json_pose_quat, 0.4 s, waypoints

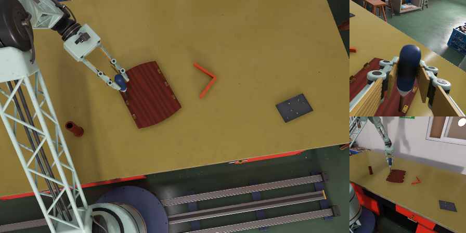R 606 -142 207, -67 -58 -47, -66 75 2, 35. Base. Camera 107 -308 1235, 30 -3 -95, -13 -99 -1
{"arm": {"position": [0.606, -0.142, 0.207], "rotation": [0.485, 0.306, -0.800, 0.175], "gripper": 0.035}, "base": [0.000, 0.000, 0.000]}

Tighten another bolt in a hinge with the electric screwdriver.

{"arm": {"position": [0.604, -0.140, 0.206], "rotation": [0.487, 0.304, -0.800, 0.177], "gripper": 0.026}}
